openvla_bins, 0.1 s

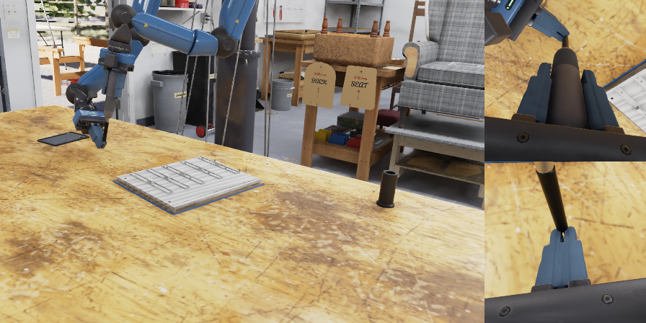R -446 -58 1452, 49 76 -43, -67 1 -74, 2. L -398 -212 1402, -22 95 23, 95 27 -17, 31. Base. Camera 1244, 5 -95 -32

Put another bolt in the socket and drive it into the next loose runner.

128 129 128 128 128 129 43 128 128 129 128 128 128 0 128 128 128
